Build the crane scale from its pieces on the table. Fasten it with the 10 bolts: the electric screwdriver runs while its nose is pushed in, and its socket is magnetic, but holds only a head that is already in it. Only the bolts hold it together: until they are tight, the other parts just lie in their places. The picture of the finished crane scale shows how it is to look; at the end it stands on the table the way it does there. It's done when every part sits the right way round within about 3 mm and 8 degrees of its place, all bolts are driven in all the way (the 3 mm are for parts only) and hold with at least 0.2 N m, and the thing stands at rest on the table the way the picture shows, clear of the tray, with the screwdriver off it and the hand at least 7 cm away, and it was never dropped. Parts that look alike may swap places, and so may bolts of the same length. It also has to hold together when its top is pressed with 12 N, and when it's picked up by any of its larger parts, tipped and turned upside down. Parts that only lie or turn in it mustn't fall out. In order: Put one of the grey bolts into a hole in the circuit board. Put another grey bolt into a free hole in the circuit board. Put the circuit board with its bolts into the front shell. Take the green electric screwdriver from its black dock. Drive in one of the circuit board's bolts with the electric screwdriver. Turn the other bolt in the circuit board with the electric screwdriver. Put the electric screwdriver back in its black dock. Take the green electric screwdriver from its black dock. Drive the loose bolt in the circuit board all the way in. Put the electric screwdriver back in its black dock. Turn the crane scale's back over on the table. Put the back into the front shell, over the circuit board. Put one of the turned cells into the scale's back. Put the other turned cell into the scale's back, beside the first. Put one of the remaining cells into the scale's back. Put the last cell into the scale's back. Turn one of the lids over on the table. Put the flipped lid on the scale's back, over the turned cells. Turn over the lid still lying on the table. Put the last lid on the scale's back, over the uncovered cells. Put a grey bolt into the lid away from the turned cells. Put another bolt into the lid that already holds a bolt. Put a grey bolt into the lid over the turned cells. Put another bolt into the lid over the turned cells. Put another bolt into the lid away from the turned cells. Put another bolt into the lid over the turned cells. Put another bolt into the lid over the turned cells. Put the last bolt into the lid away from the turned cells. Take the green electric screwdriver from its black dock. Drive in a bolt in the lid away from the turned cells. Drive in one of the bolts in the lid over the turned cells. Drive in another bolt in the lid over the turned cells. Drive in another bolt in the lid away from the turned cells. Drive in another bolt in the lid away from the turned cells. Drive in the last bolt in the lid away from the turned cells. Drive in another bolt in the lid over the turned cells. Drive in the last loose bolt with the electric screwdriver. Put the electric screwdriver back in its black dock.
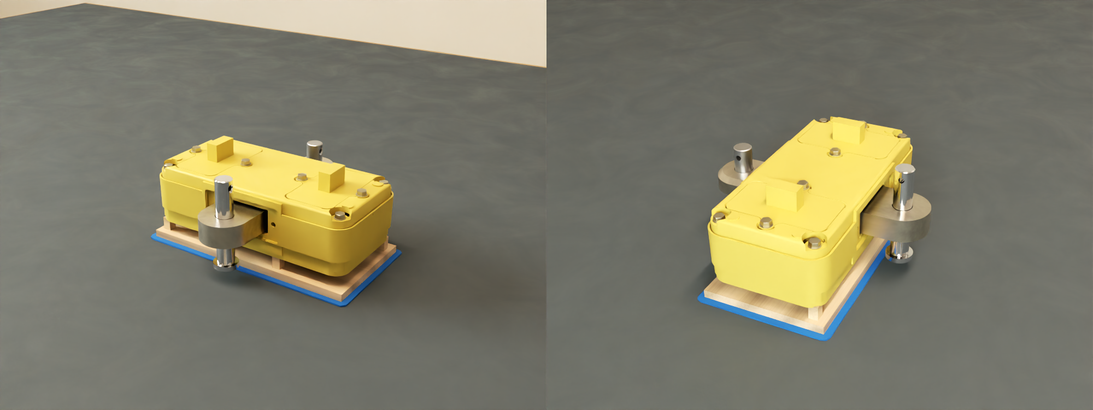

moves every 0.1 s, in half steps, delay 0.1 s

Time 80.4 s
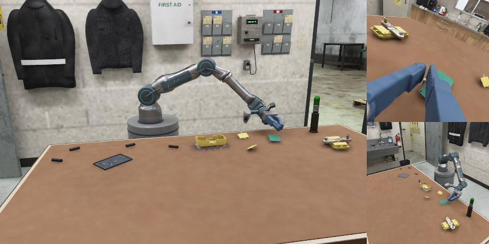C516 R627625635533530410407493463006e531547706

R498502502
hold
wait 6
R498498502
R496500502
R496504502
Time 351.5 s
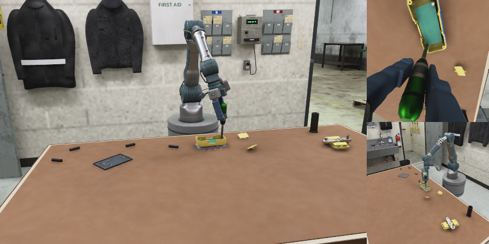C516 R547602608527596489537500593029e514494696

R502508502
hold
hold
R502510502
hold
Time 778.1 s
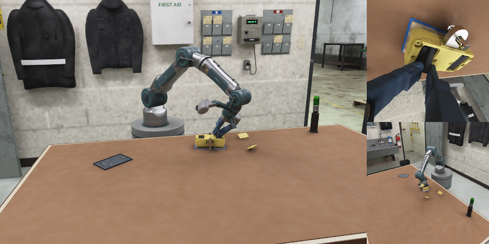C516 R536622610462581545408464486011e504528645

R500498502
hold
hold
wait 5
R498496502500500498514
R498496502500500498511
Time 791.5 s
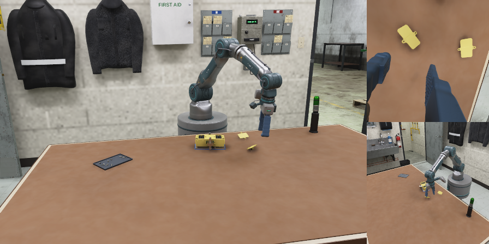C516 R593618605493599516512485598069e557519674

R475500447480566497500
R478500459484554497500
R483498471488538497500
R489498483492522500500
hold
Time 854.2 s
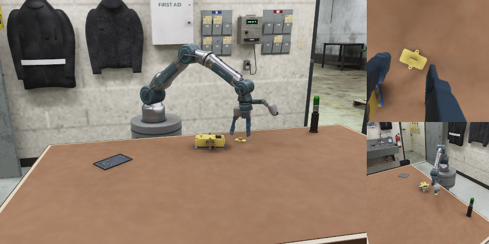C516 R580630622509600502594493467069e506526676

R480476491500514508500
R473470489499518510489
R474472491497516510500
R478478495498514508500
R488486499500508506500
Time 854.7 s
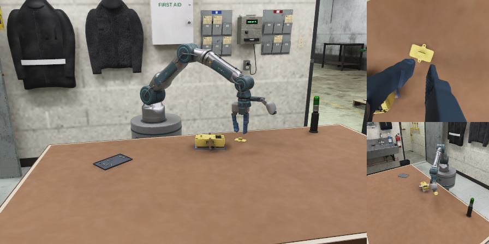C516 R574624619502600501589499455027e505525676

R494492500
hold
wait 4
R502502508498500498500
R503512514496500494500
R505524524494500492500
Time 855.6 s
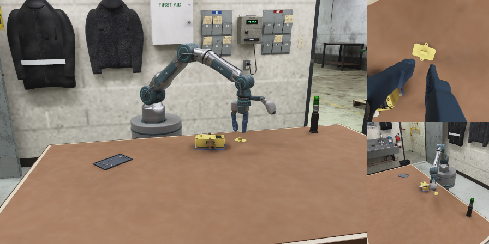C516 R574624619500600501588500453027e505524676

R506536530493500488500
R507540528495500490500
R503534518496500494500
R500526508498502496500
R500518504
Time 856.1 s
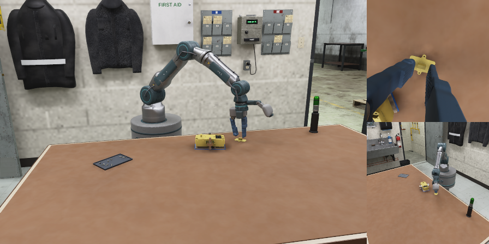C516 R575633625508600496588491453027e504522679

R500508502500500500500
hold
R498498502
hold
hold
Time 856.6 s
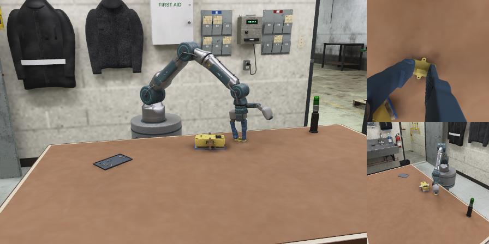C516 R575636625509600496588490453027e505522679

hold
R500500500
R498502500
R498504500
R498504502
hold
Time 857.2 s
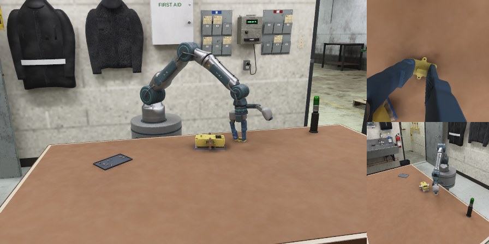C516 R575637624509600496588490453027e505523678

R500498502
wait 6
R498496504498500498493
R498496504496500494500
R496496504496500492490
R498496504495500490490
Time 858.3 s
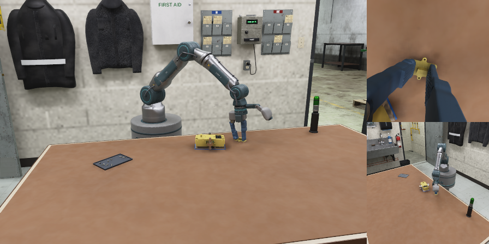C516 R575637625510599495588488453019e504522679

R500498504495500490500
R500498504494500492500
hold
hold
hold
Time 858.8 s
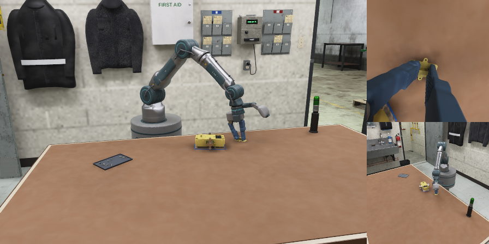C516 R575637625518598491586480454017e502519681

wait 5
R498494502
R498490502
R500480502
R500468502
R500464502
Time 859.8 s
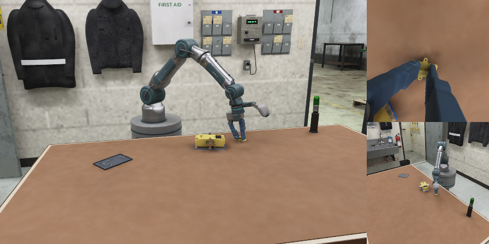C516 R575635625518598491586480454017e501518681

R498468502
R498480502
R498490502
hold
hold
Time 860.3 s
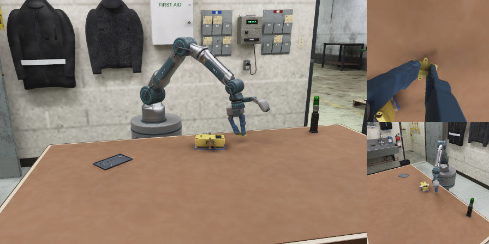C516 R575629625518598491586480454017e500516682

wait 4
R500494502
R500484502
R496472500500504498500
R484460491500514498500
R469456480500526500500
R447462471502544502500
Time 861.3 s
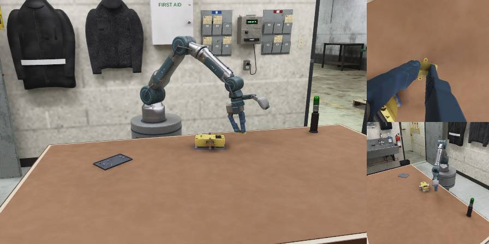C516 R574625624518598490584480450017e497514683

R432474462504560502500
R420482454502570502500
R418486450500576502500
R416486452500578502500
R420488454498574502500
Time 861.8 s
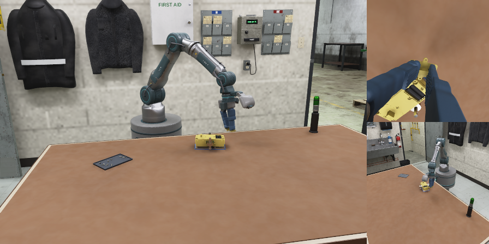C516 R556618613510598485546482413017e490510682

R432492460498564502500
R447498471498548502500
R465504480498530502500
R481506489498516502500
R492502498498506500500
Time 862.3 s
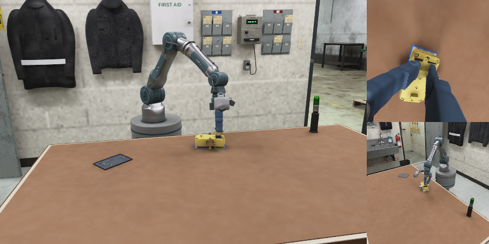C516 R541618603501598481498481402017e485509680

hold
hold
hold
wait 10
R500500500
R502504498
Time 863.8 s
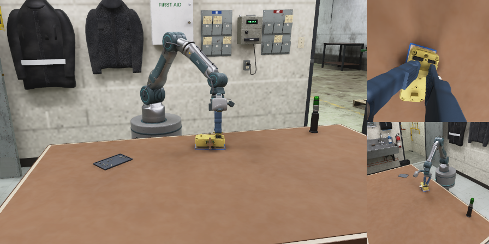C516 R540618603501598481496481402017e485509680

R502510498
R502516498
R502516500
R502510500
R500502502
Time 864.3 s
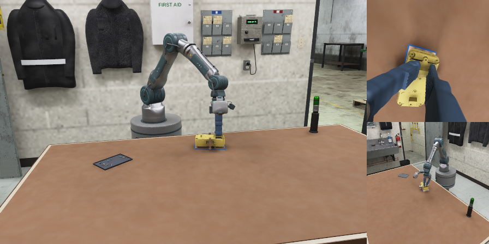C516 R541622602500598481496481402017e487511678

hold
hold
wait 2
R500498502
R500500500
R498502500
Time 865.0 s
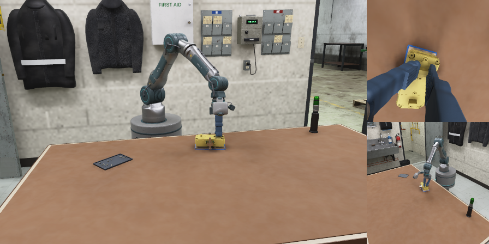C516 R541623602501598481496481402017e487511678

R498504502
R498496502
hold
R500496502
hold
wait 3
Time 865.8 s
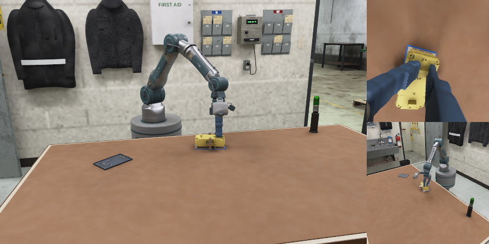C516 R541623601501598481496481402017e487511677

R498498502
R498500502
R498502500
R500504500500496500500
R502504498500494500500
R504502500
R504502504500504500500
R502502508500508500500
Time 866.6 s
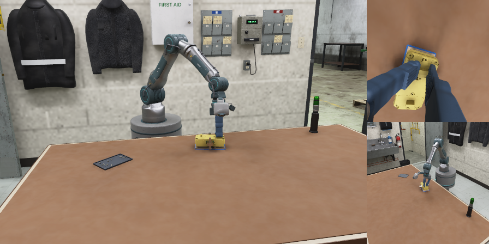C516 R541623601501598481498481402017e487512677

R498504508500508500500
R496502508
R496502508500498500500
R496502506500494500500
R494502504502492500500
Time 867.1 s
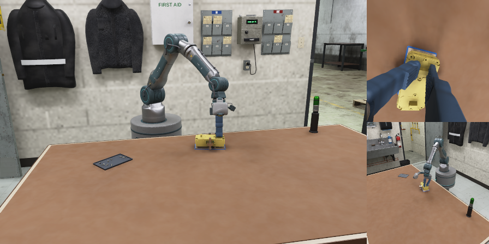C516 R541623602501598480495480402017e487511678

R492502504502494502500
R492502502
R496502500500506502500
R496502498500510500500
R498502498500508500500
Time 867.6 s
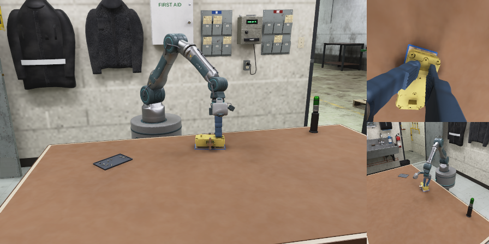C516 R540624602501598481495481402017e487511677

R500502498
R502502498498496500500
R504502498498492500500
R506500500500490500500
hold
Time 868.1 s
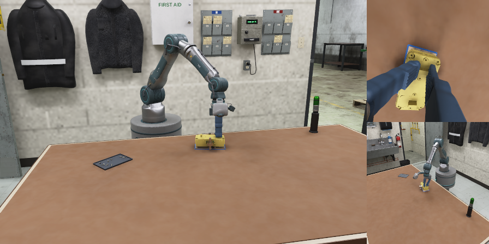C516 R541624602500598481496481402017e487512677

R504502502498502500500
R502502502498508498500
R500502504500508498500
R500500504500506500500
R498502504500500500500
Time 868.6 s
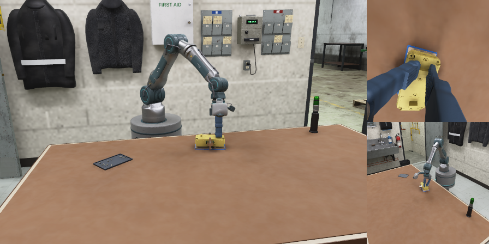C516 R541624602500598481494481402017e487512677

R498502504500494500500
R498502502502492500500
R498502502502492500500
R498502500500498500500
R498502500500502500500
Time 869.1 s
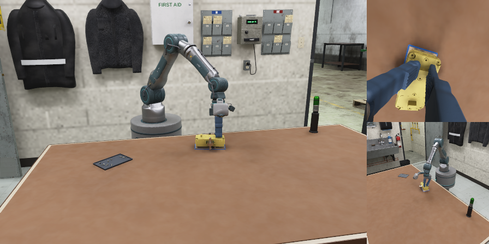C516 R541624602501598481498481402017e487512677

R498502498
R500502498500502500500
R500502500498502500500
hold
hold
